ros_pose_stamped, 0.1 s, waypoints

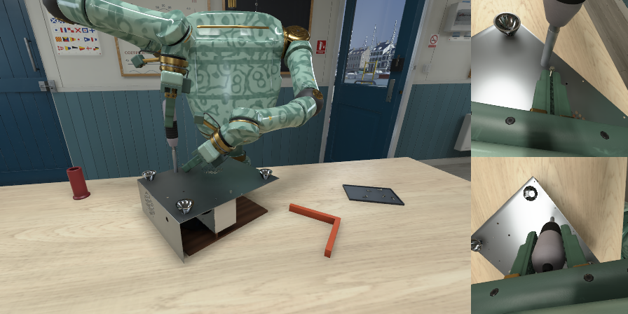R 388 -213 253, 2 -19 -98, -100 -10 0, 31. L 393 -177 121, -32 -72 -62, -91 41 0, 2. Base. Camera 980 -120 364, -93 13 -35, 14 99 -1
right_pose: {position: {x: 0.3885, y: -0.2133, z: 0.2528}, orientation: {x: 0.737, y: -0.669, z: 0.070, w: 0.063}}
right_gripper: {position: 0.0311}
left_pose: {position: {x: 0.3927, y: -0.1766, z: 0.1208}, orientation: {x: 0.488, y: -0.755, z: 0.240, w: 0.367}}
left_gripper: {position: 0.0016}
base: {forward: 0.0000, left: 0.0000, turn_left: 0.000}

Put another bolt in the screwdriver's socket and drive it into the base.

right_pose: {position: {x: 0.3884, y: -0.2140, z: 0.2468}, orientation: {x: 0.732, y: -0.675, z: 0.069, w: 0.063}}
right_gripper: {position: 0.0213}
left_pose: {position: {x: 0.3923, y: -0.1761, z: 0.1105}, orientation: {x: 0.491, y: -0.758, z: 0.234, w: 0.360}}
left_gripper: {position: 0.0000}
base: {forward: 0.0000, left: 0.0001, turn_left: 0.000}
